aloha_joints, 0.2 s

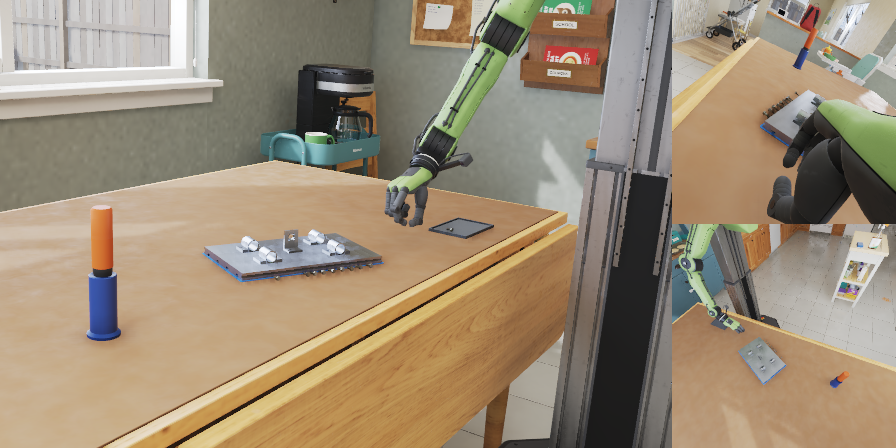R joints -38 32 61 28 46, 174 -418 42, 26 14 -95, 95 -20 24, 4, tips 18 33 107, 18 61 108, 7 43 74, -10 40 66. Torso joints 916. Base. Camera 1614 367 466, -80 -54 -25, -57 82 5
[-0.656, 0.564, 1.065, 0.486, 0.806, 0.04, 0.018, 0.033, 0.107, 0.018, 0.061, 0.108, 0.007, 0.043, 0.074, -0.010, 0.040, 0.066, 0.916, 0.000, 0.000, 0.000]

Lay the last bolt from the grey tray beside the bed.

[-0.732, 0.585, 1.048, 0.497, 0.896, 0.04, 0.018, 0.033, 0.107, 0.018, 0.061, 0.108, 0.007, 0.043, 0.074, -0.010, 0.041, 0.065, 0.916, 0.000, 0.000, 0.000]
